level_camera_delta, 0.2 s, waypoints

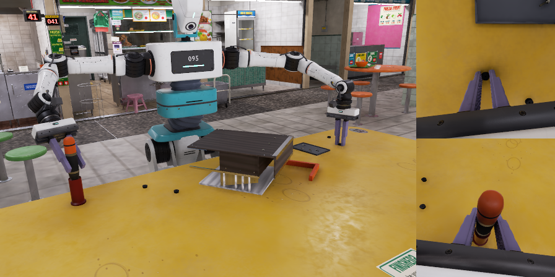R -428 367 973, 53 68 -50, -68 0 -73, 34. L 595 487 1480, 0 100 0, -71 -1 71, 17. Base. Camera 500, -1 29 96, 100 4 0

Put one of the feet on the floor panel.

R501504499500500500526 L500500500500500500495
